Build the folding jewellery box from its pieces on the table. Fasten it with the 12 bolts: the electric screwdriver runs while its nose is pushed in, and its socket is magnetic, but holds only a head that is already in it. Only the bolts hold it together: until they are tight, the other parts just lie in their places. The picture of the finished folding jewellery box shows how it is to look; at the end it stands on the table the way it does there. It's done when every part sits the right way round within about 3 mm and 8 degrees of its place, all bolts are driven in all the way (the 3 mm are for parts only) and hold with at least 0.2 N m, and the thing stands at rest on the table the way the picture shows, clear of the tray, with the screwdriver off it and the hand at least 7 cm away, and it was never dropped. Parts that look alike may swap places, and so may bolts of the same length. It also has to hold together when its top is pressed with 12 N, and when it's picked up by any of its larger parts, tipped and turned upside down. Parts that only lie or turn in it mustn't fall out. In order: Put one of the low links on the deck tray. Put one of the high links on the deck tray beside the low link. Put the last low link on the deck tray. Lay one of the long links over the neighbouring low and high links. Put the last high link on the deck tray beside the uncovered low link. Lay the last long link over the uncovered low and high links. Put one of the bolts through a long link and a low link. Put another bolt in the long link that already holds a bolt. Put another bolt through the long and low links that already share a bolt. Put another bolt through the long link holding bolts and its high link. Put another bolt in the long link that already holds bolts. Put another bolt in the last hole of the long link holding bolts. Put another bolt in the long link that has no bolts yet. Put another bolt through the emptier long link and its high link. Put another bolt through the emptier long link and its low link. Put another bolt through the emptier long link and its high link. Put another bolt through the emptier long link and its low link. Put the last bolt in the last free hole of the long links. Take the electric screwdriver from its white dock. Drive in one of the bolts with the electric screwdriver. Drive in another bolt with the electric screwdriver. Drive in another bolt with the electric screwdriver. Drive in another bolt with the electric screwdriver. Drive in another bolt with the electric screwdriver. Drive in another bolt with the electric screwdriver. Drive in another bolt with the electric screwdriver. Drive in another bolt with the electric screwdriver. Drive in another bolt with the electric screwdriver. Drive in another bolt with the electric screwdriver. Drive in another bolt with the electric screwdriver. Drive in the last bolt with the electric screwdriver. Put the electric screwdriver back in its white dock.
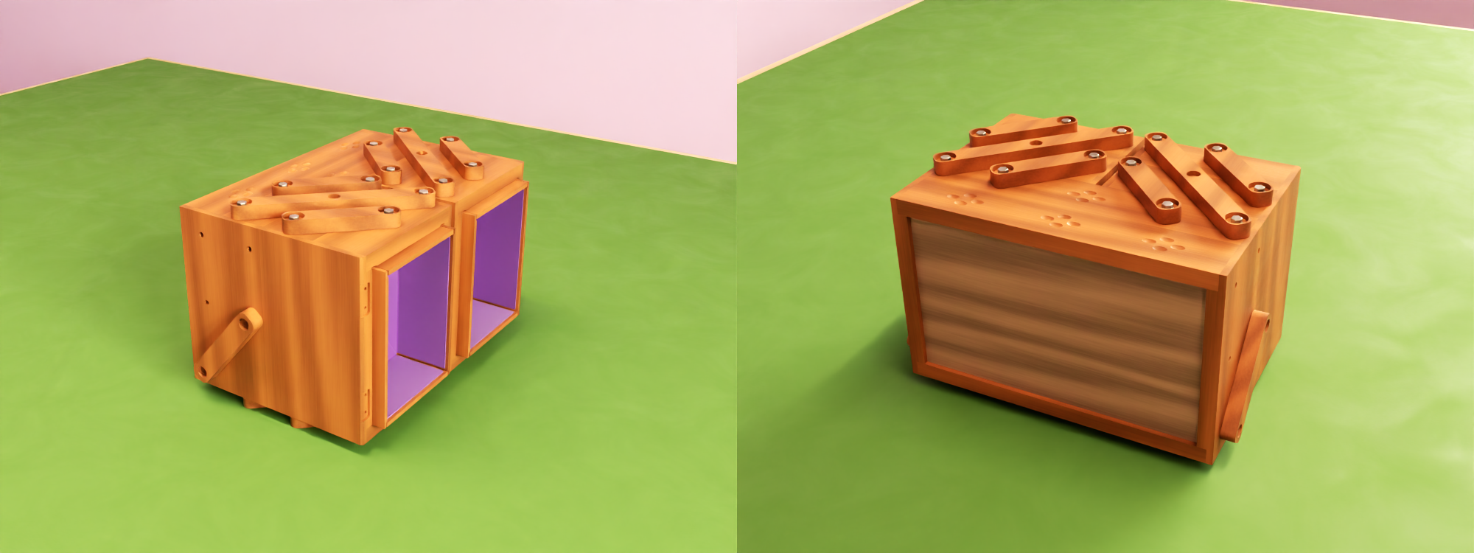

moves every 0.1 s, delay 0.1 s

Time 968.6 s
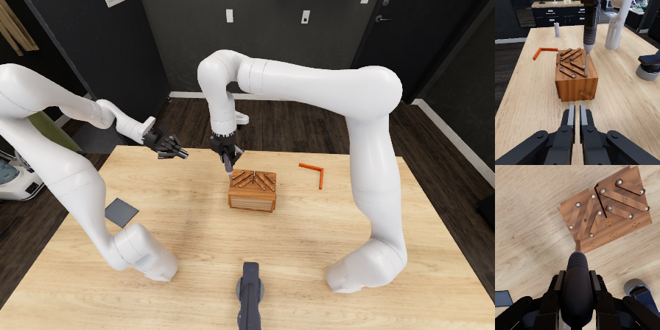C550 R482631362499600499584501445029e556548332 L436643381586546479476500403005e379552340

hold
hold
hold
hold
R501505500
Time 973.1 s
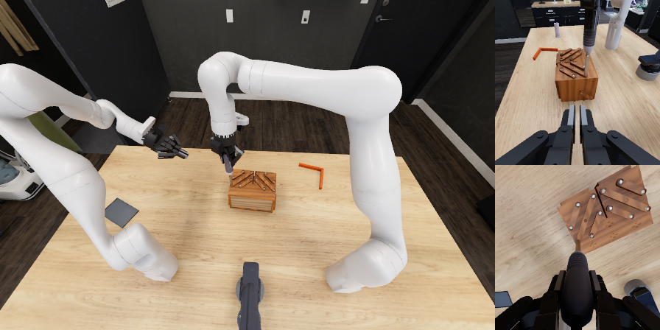C550 R482632362499600499584500445029e556548332 L436643381586546479476500403005e379552340

hold
hold
hold
R500502500
R501497501
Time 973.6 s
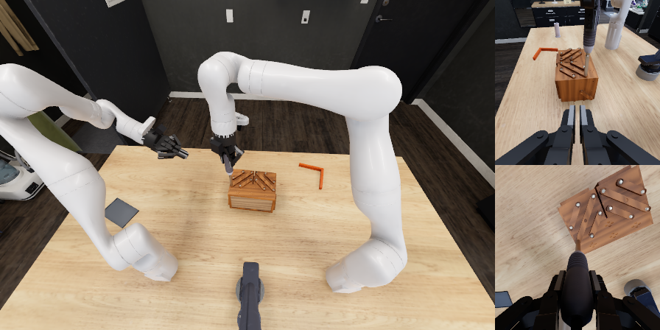C550 R482632362499600499584500445029e556548332 L436643381586546479476500403005e379552340

R501494501
R500491500
R501487500
R502489499
R508495499
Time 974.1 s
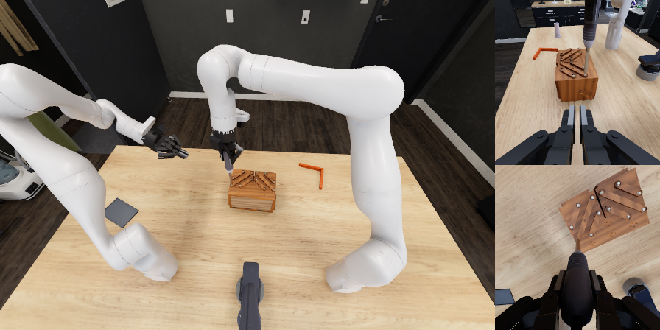C550 R483628362499600499584501445029e556547331 L436643381586546479476500403005e379552340

R514496498
R515497498
R512499498
R506500499
R503500500
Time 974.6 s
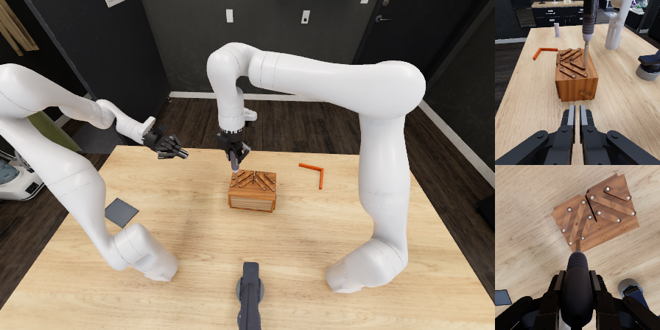C550 R489627361499600499584501445029e561544328 L436643381586546479476500403005e379552340

hold
hold
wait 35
R502501500
R504502499
R505502499
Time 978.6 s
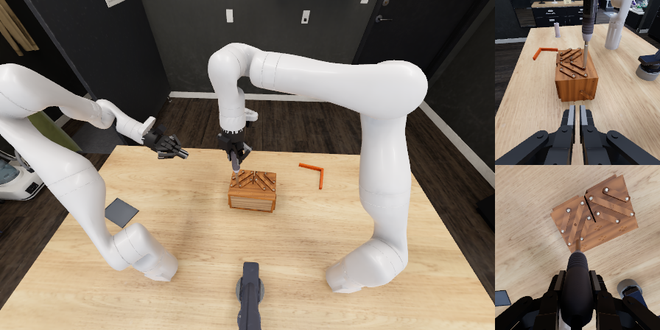C550 R489628361499600499584500445029e562544328 L436643381586546479476500403005e379552340

R505501500
R504502500
R503502500
R501503500
R501503500
